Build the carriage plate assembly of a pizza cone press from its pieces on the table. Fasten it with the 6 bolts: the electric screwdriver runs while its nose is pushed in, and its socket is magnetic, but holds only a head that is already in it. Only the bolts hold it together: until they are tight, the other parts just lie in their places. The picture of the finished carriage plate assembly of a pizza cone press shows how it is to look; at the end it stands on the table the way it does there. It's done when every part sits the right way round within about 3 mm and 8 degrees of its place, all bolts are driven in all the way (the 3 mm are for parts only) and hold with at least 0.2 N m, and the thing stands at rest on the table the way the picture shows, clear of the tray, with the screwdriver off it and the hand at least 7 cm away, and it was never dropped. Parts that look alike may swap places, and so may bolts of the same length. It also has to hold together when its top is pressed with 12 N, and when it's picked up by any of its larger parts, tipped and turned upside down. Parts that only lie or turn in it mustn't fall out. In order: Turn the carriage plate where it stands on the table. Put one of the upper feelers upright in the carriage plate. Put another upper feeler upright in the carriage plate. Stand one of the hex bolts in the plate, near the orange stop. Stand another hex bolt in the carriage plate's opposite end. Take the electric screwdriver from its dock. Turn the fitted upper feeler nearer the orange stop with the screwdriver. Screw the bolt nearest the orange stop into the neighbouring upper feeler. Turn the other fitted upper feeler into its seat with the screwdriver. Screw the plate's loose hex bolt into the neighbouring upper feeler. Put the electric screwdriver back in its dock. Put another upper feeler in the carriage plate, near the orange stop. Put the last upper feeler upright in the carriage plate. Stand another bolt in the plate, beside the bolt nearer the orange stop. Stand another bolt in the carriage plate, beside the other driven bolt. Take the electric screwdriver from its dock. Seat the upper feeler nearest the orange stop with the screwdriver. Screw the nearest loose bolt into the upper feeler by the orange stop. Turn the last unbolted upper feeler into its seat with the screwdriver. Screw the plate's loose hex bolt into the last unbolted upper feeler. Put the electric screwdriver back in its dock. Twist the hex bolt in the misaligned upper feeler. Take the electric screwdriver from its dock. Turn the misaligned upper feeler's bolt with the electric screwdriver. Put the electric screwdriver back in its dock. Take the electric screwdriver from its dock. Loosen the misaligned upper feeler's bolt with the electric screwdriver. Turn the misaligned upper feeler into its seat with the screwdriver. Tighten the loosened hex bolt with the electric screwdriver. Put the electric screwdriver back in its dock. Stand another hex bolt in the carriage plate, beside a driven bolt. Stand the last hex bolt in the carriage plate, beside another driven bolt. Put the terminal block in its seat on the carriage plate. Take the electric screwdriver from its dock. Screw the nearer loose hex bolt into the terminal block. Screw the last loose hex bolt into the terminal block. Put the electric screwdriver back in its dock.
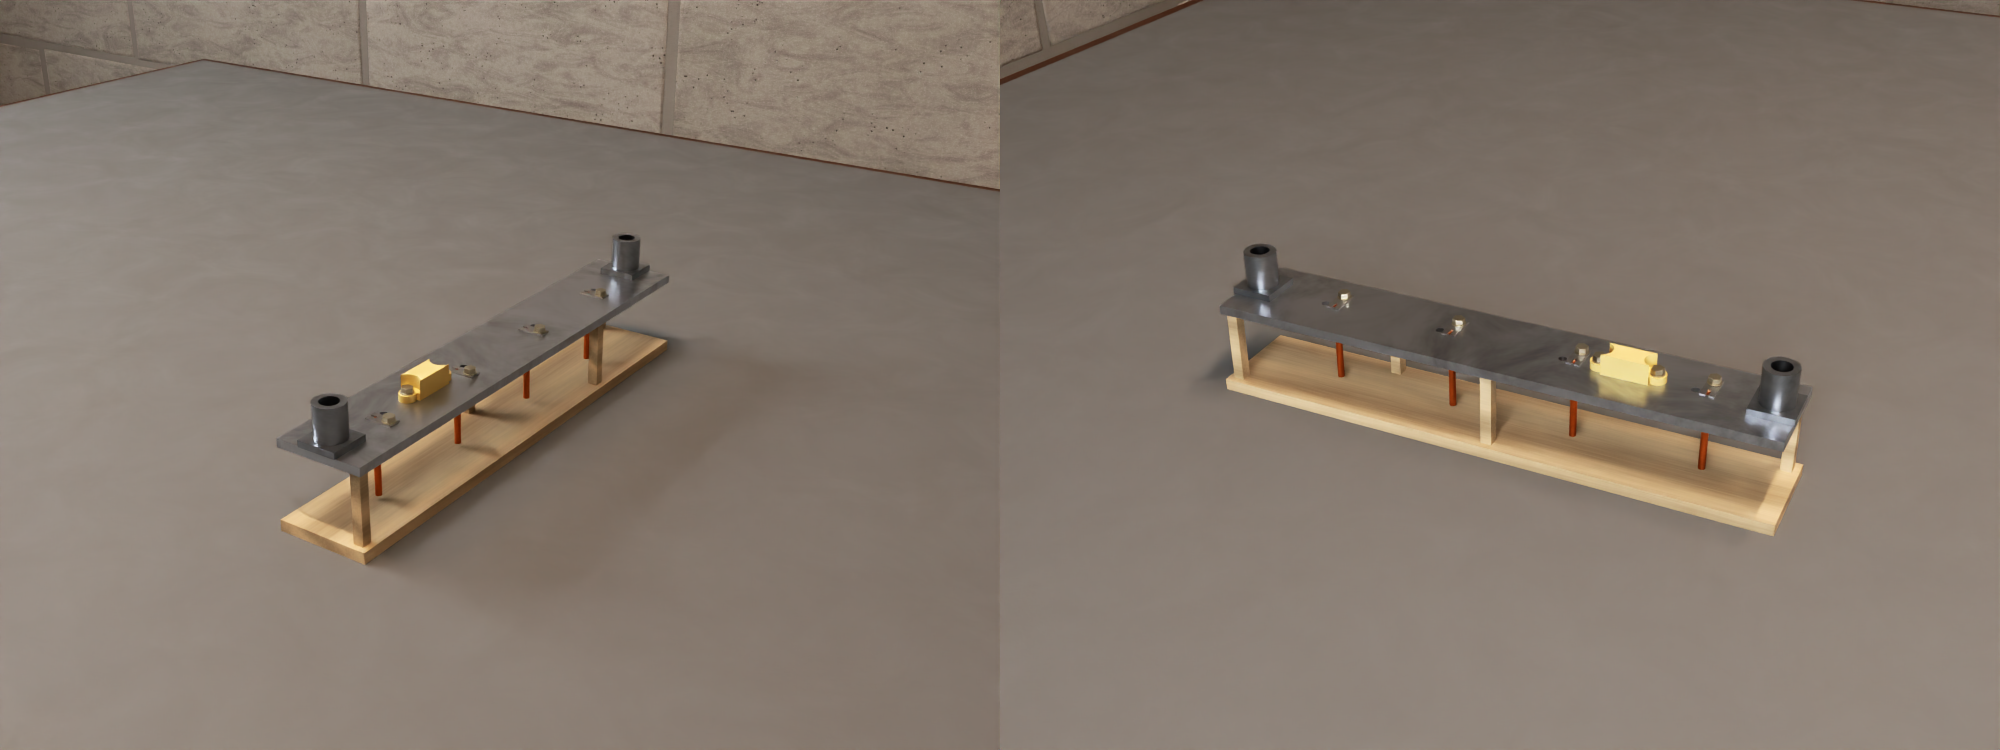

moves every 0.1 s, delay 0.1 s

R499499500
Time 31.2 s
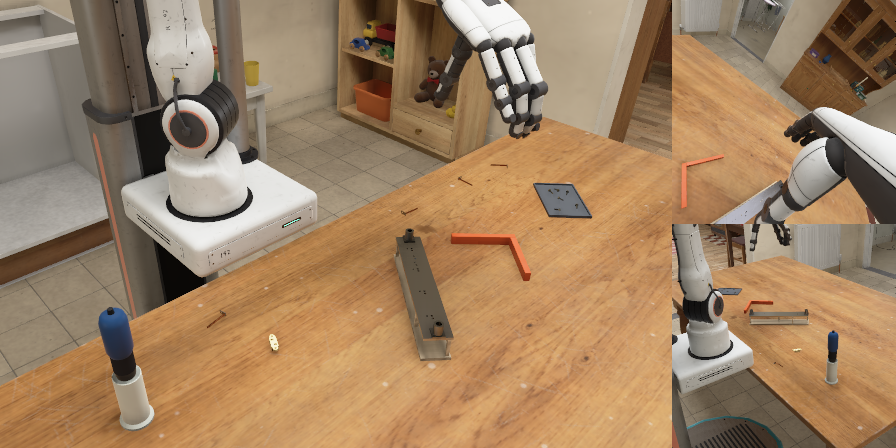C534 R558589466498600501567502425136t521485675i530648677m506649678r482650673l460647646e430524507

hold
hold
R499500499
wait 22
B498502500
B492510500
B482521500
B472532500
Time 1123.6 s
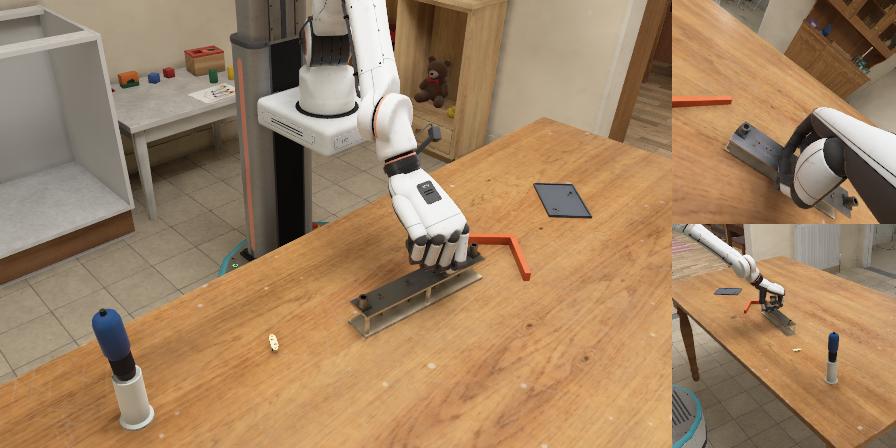C534 R545668464498600502558503418000t524560653i527574655m509564590r486561580l469560572e506545572

Rt500492501i499508501m499499508r500500509l500498507
R500499501i499507501r500499507l500499507
Ri499502501m500500503r500499504l500500504
Rm500500503
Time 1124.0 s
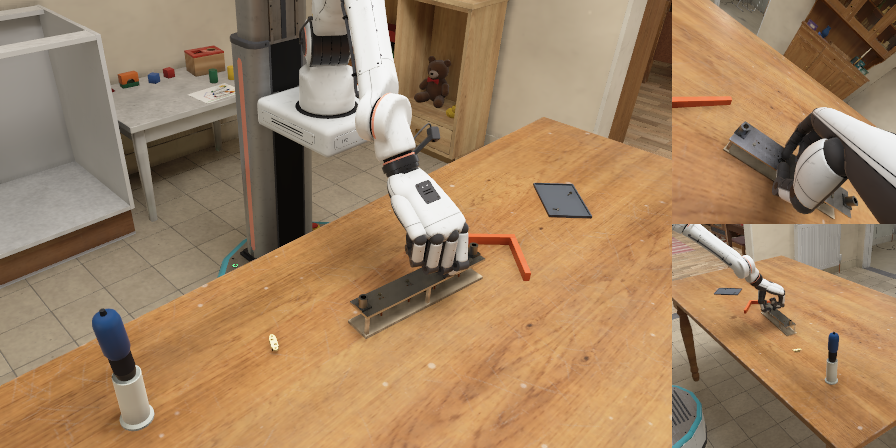C534 R545668464499600502558502418000t524552654i526583657m509562600r486559591l470556582e506545572

Ri500499500m500500503
Rm500500503
Rm500500503
R500499500
R501499500
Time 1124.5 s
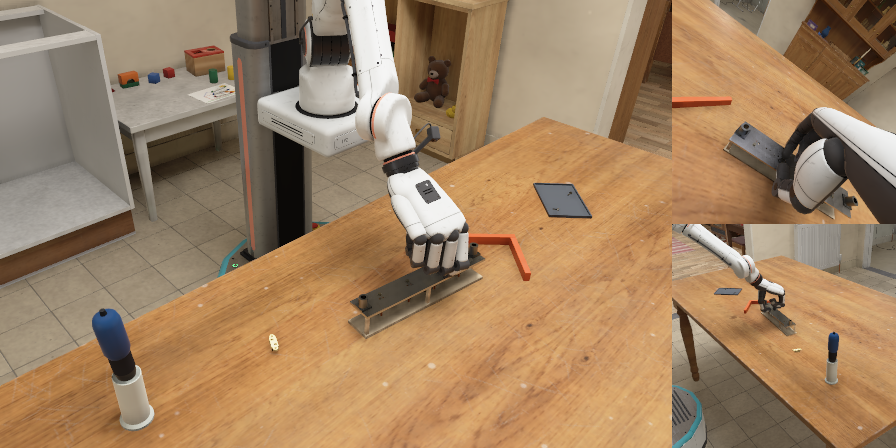C534 R545668464499600502558502418000t524551654i525583657m509561605r486557593l470556584e506545572

hold
hold
hold
hold
hold
hold
R499499501
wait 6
R499500500
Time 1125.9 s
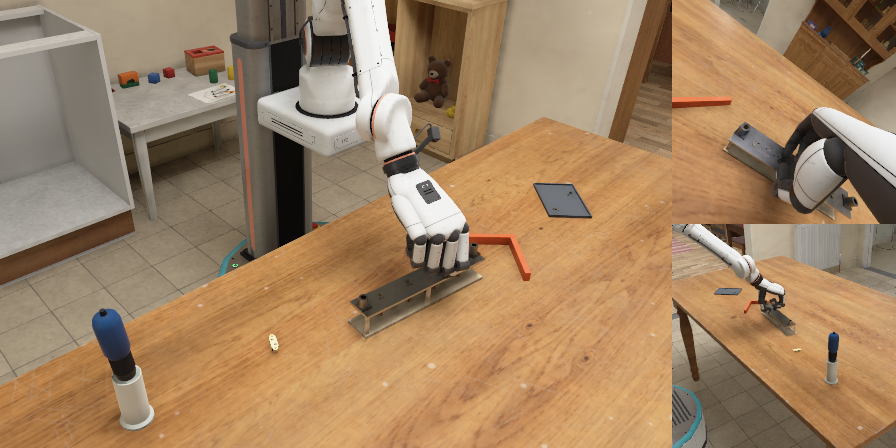C534 R545668463499600502558502418000t524551654i525583657m509561605r486557593l470556584e506545572

R499501500
hold
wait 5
Rt500504500i500496500
Ri500495500
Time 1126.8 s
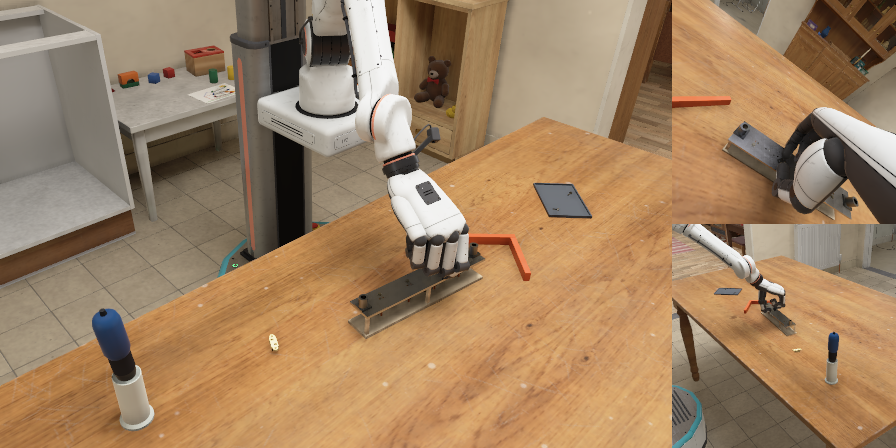C534 R545668463499600501558502418000t524551654i525583657m509561605r486557593l470556584e506546572

Rt500504500
Rt500503500i500495500
Rt500499500
Rt500498500i500496500
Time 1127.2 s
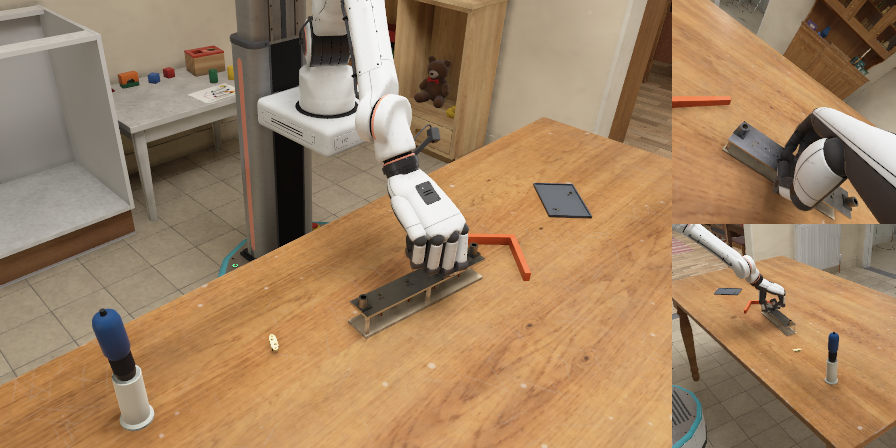C534 R545668463499600501558502418000t524555655i526577656m509561605r486557593l470556584e506546572

Rt500501499i500499499m500500499r500500499l500500499
Rm500500496r500500496l500501497
Rt500503499i500499499m500500495l500500496
Rm500500495r500500496l500500496
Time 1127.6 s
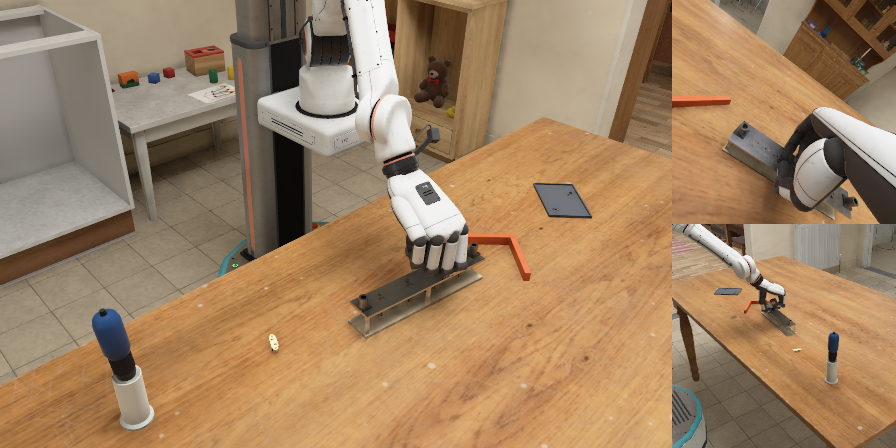C534 R545669463499600502558502418000t524555654i526576656m509562603r486557591l470556582e506546572

Rm500500496r500501497l500501497
Rm500501497r500501497
hold
hold
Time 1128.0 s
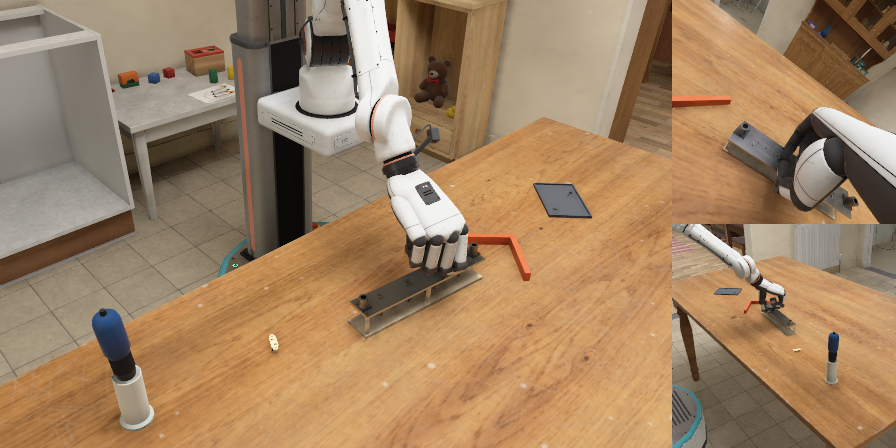C534 R545669463499600502558502418000t524556654i526576656m509562597r486558587l470557579e506546572

hold
Rl500500499
hold
hold
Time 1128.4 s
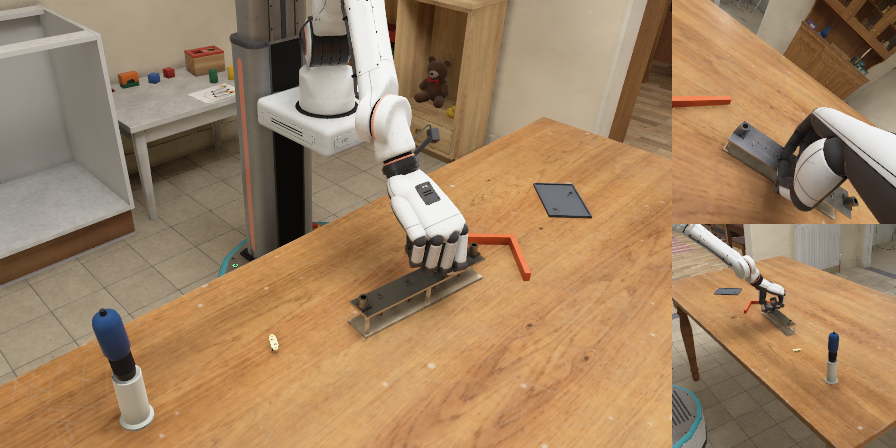C534 R545669463499600502558502418000t524556654i526576656m509562597r486558586l470557578e506546572

hold
hold
hold
hold
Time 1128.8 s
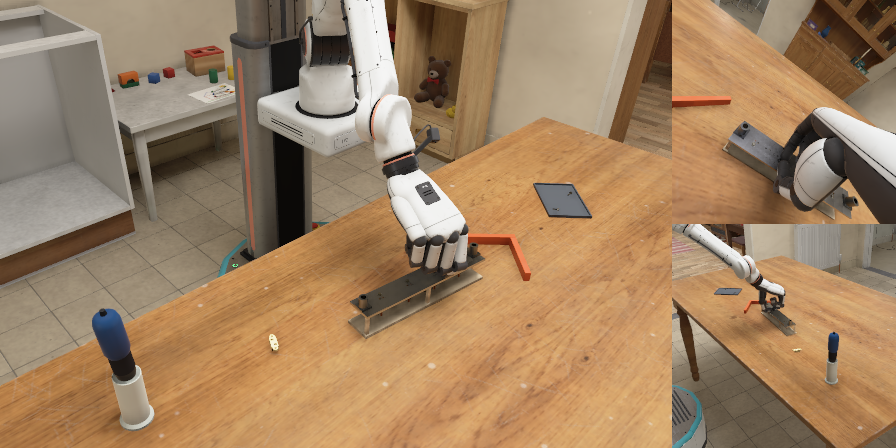C534 R545669463499600502558502418000t524556654i526576656m509562597r486558586l470557578e506546572

hold
Rt500501499i500500499m500500502r500500501l500500501
Rt500496500i501505500m500500503r500500503l500500502
Rt500495500m500500504r500500504l500499503
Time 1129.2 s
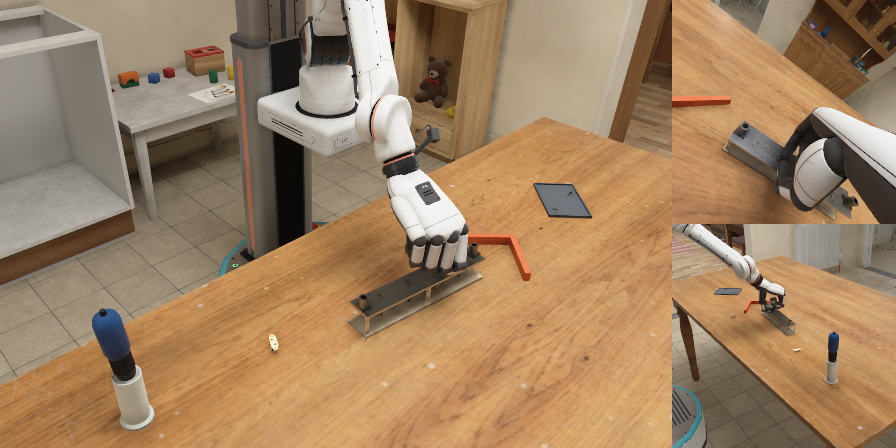C534 R545669463499600502558502418000t524556654i526577655m509562598r486558587l470557578e506546572

Rm500500504r500500504l500499503
Ri499502500m500501504r500500503l500500503
Rr500500503l500500503
Rt501501500i499500500m500501503
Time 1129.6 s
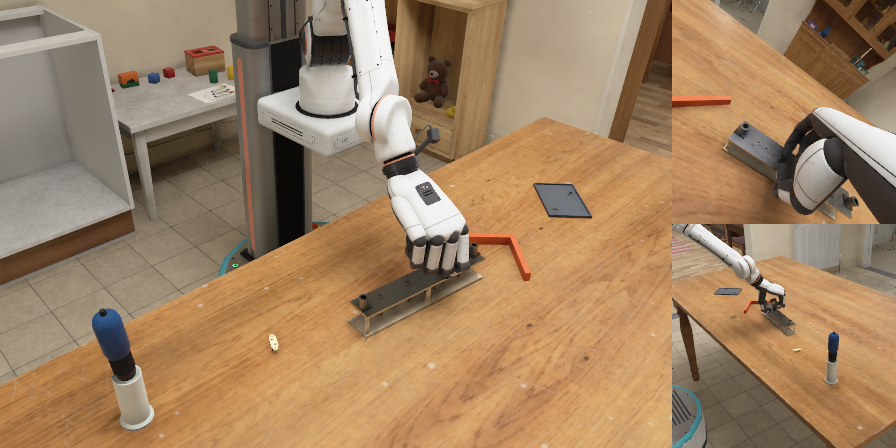C534 R545669463499600502558502418000t524551654i527581655m509563603r486558592l470556582e506546572

Rt501502500i500498500r500500502
Rt501505500i500495500r500500502l501500501
Rt501507499i501493499m500500501
Rt500506499m500500501l500500501
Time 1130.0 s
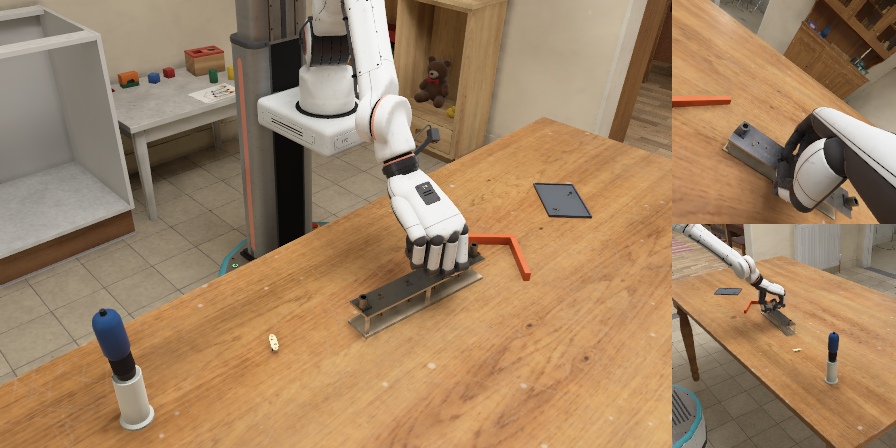C534 R545669463499600502558502418000t525554654i526579656m509563605r486558594l470556584e506546572

Rt499504499r500500501l500500501
Rt498504499i501497499m500500501
Rt498504499i502497499l500500501
Rt497504499i503496499
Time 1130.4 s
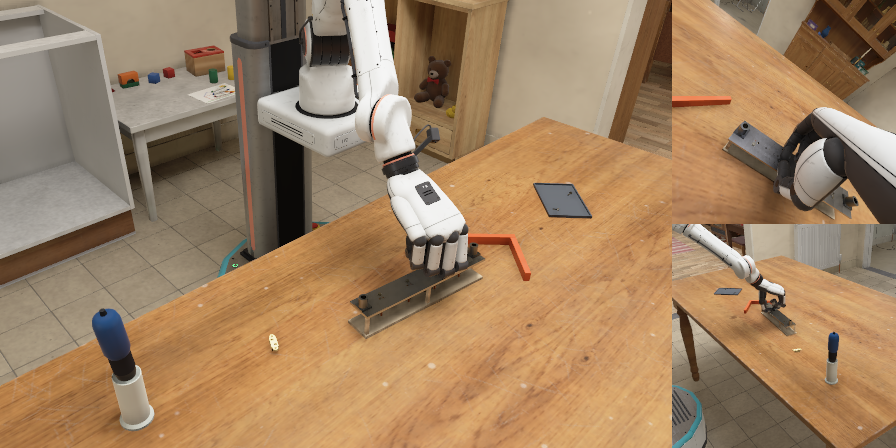C534 R545669463499600502558502418000t523556654i527577656m509563606r486558596l470556585e506546572

Rt497505499i503496499m500500501
Rt497506499i503495499
Rt498506498i502495498r500500501
Rt498507498i501495498
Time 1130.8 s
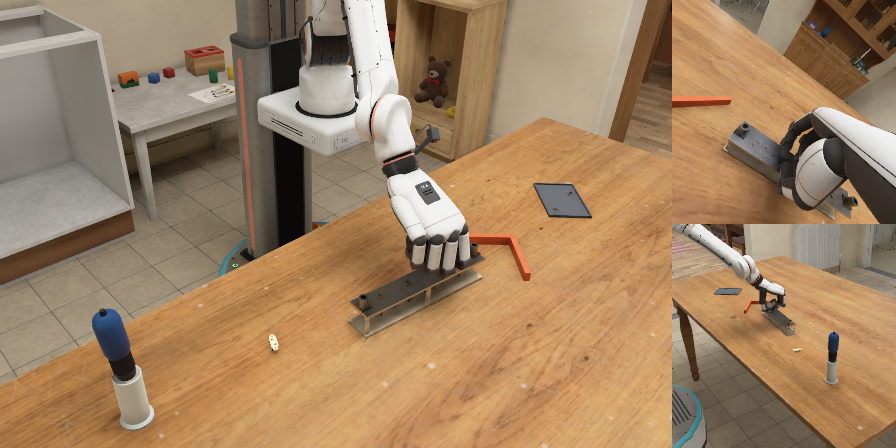C534 R545668463499600502558502418000t519557655i532575657m509563607r486558596l470556586e506545572

Rt497503499i501498499
Rt495501499i503500499
Rt496499499i504501499
Rt499497500i502504500
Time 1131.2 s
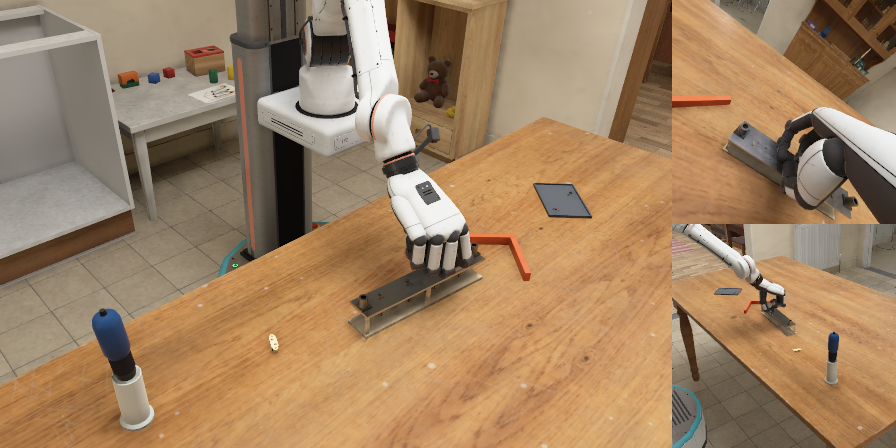C534 R545669463499600502558502418000t514560654i535574656m509563607r486558596l470556586e506545572

Rt504494500i497506500
Rt509493500i492507500
Rt510494500i490505500
Rt507498500i493501500
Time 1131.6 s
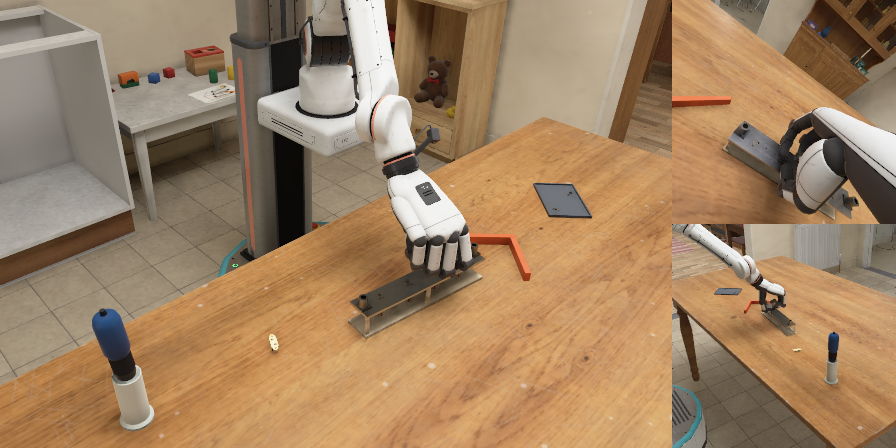C534 R545669463499600502558502418000t519553654i531581655m509563607r486558596l470556586e506546572

Rt504503500i497497500
Rt502507499i500494499
Rt501507499i501493499
Rt500504499
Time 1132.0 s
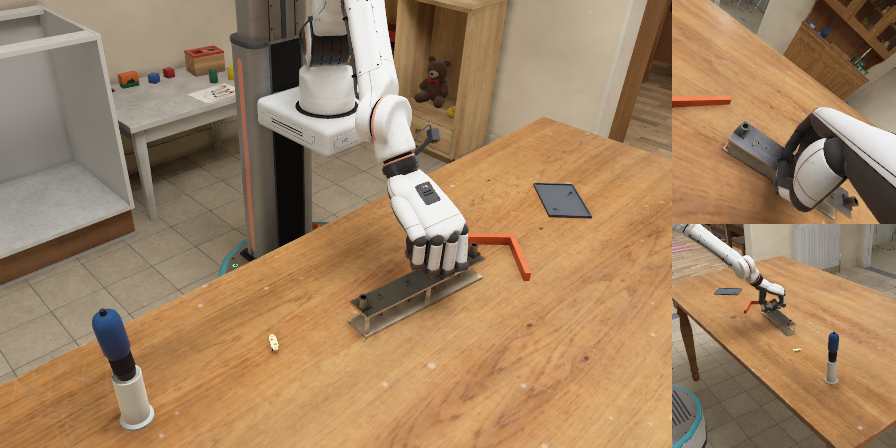C534 R545669463499600502558502418000t525554654i526579655m509563607r486558596l470556586e506546572

Rt499503499
Rt498504499i502497499
Rt497504499i503497499
Rt496505499i503496499
Rt496506499i503495499
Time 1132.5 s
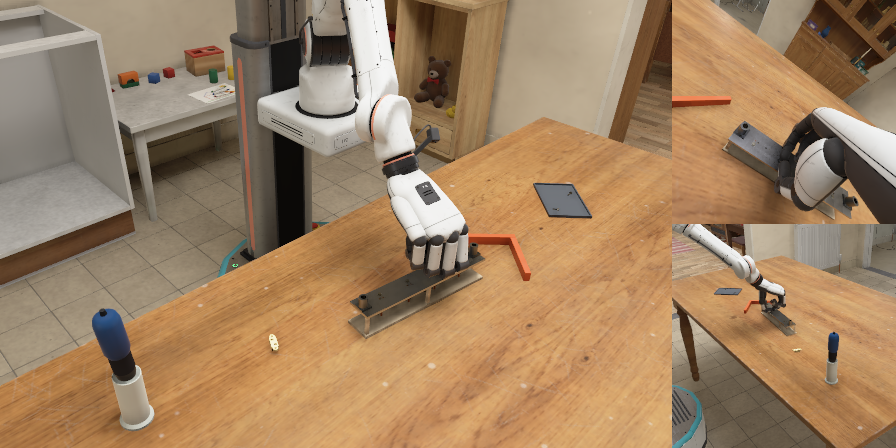C534 R545669463499600502558502418000t522556654i529576656m509563607r486558596l470556586e506546572

hold
Rt499506498i502494498
Rt500506498
Rt499504499i501497499
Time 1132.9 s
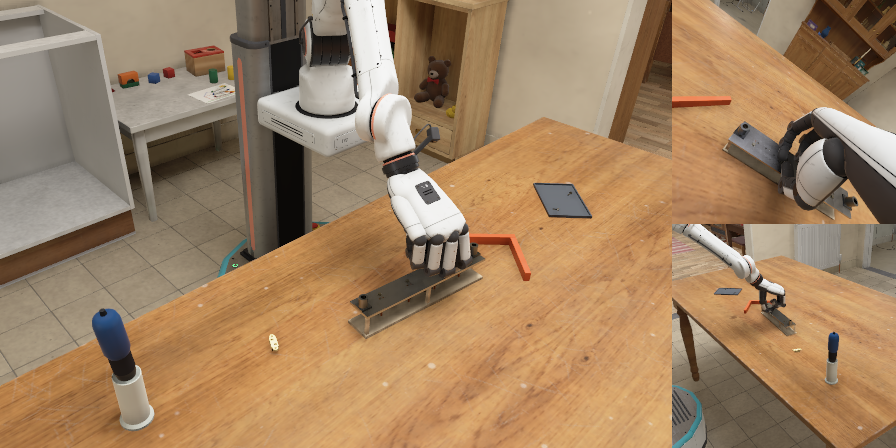C534 R545668463499600502558502418000t517558655i533574657m509563607r486558596l470556586e506545572

Rt497502499i503500499
Rt495500499i504502499
Rt497498500i502503500
Rt502494500i498505500
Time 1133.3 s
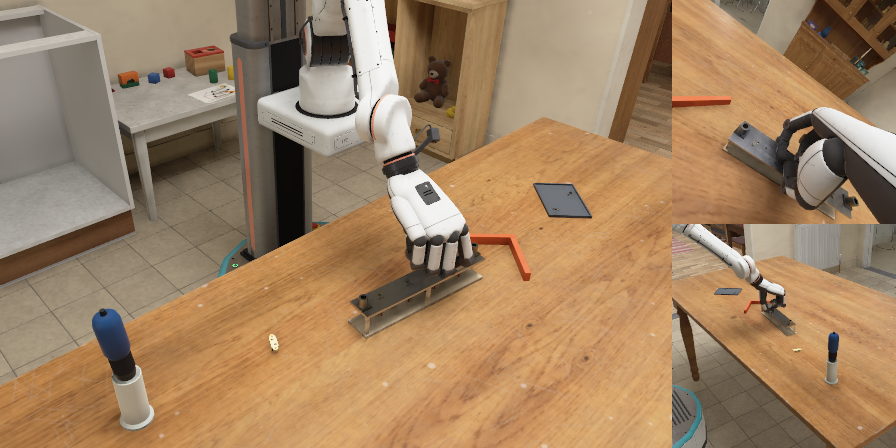C534 R545669463499600502558502418000t513559654i537574655m509563607r486558596l470556586e506546572

Rt507493500i493506500
Rt510494500i492506500
Rt499501500i501499500
Rt500501500i500500501m500499499r500499499
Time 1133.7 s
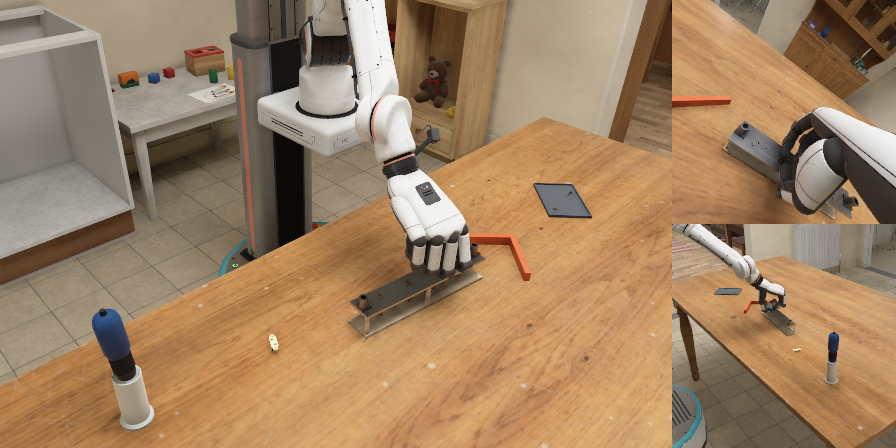C534 R545669463499600502558502418000t521552654i529581655m509563607r486558596l470556586e506546572

Rt504499500i496501501m500499498r500499498l500499499
Rr500499498
Ri496503501
Ri498502501r500500499
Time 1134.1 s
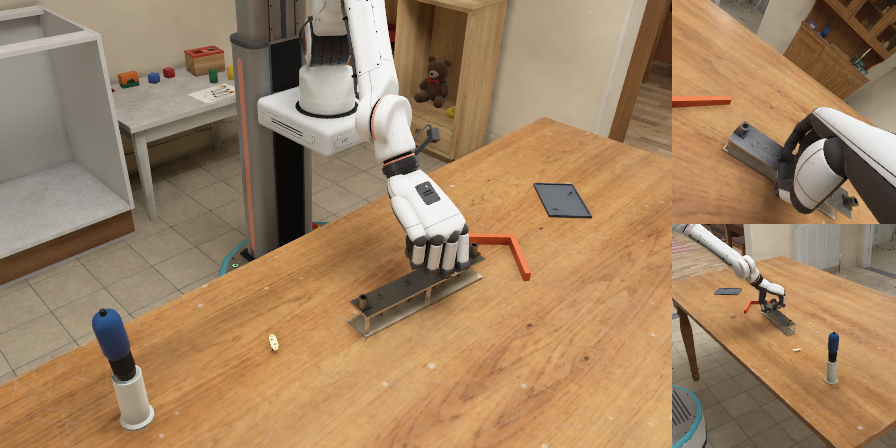C534 R545669463499600502558502418000t524552654i527581656m509562606r486557595l470555585e506546572

Ri498502501
hold
hold
hold
Ri498502501
hold
hold
hold
hold
Ri498502501
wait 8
Ri498502502
hold
hold
hold
hold
hold
R499499500
R500498500
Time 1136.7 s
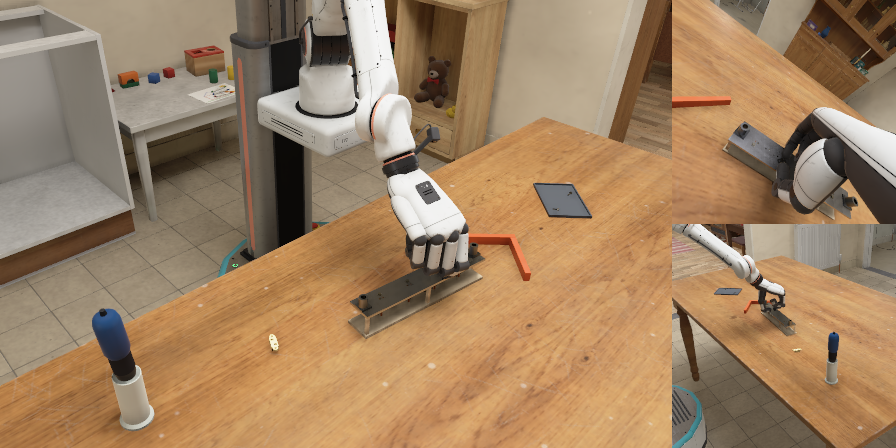C534 R545668463499600501558502418000t524551654i525583657m509562606r486557594l470555585e506545572

R500496500
R499493500i499502500
R497488498i500500499
R495485497i500498499
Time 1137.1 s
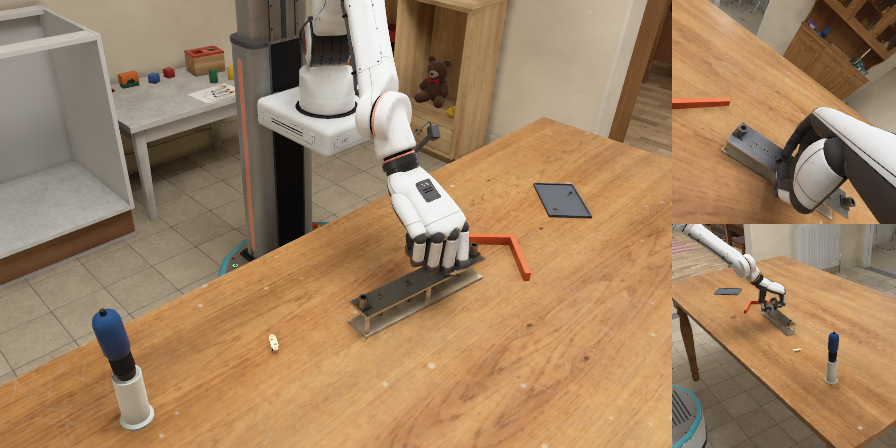C534 R545667463499600502558502418001t524551654i525585658m509562606r486557594l470555585e505545572

R494484496i500498499
R494486496
R495489498
R498493500
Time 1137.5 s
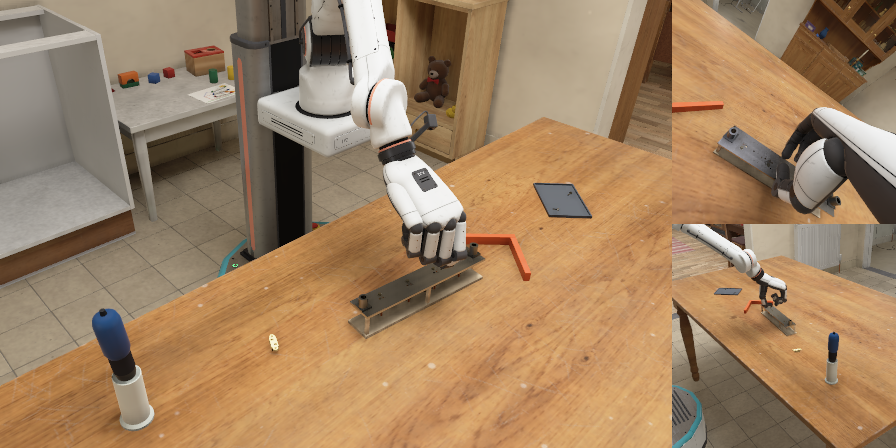C534 R543661461499600501558502418000t524551654i525583657m509562605r486557594l470555585e504544574

R499496501500500501500
hold
R500499501500500500500
hold
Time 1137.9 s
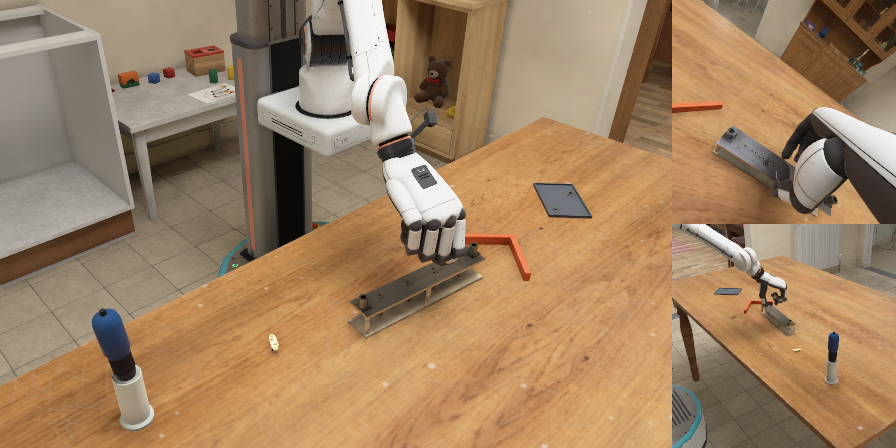C534 R542659461498600502557502418000t524551654i525583657m509562605r486557594l470555585e504543574

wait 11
Ri500498501
Rt501504494i499500510
Rt502509482i499492517
Rt504511470i498491518l499500500
Rt504508471i500487508
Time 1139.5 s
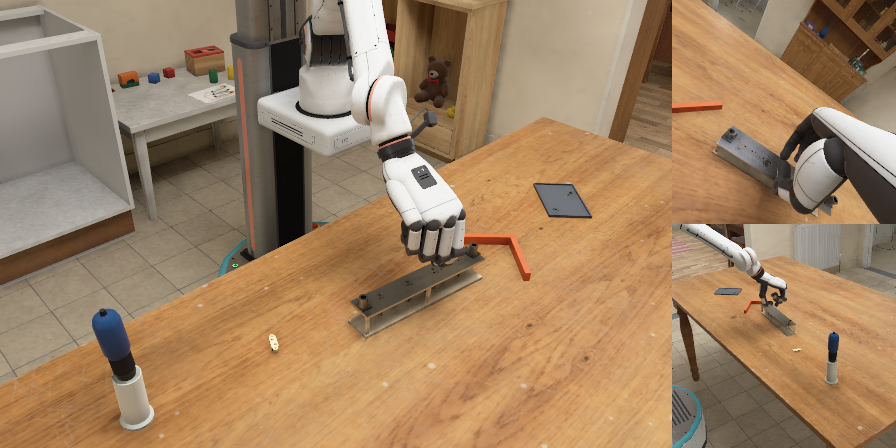C534 R542660461499600502557502418000t525556647i524583669m509562605r486557594l470555585e504543574

Rt503502483i501489500l499500500
Rt501500491i501495499l499500500
Rt500499494i500497500
Rt500500495
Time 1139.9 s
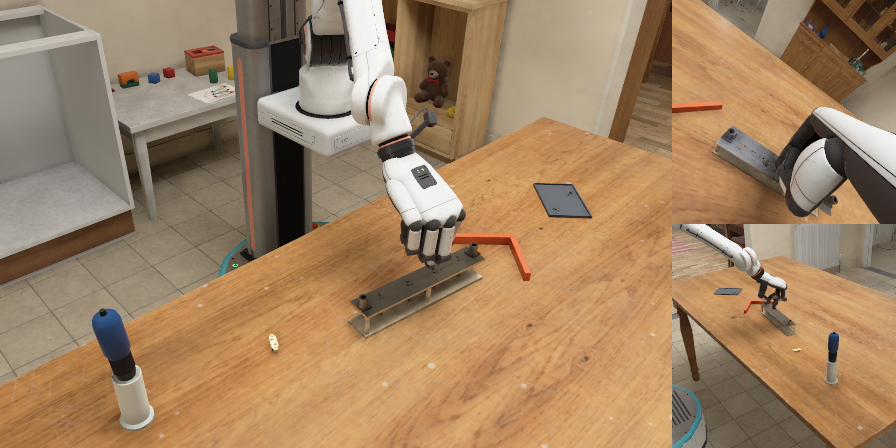C534 R542659461499600502557502418000t529563619i524569677m509562605r486557594l469555585e504543574

hold
hold
Ri500499500
hold
Ri500500501
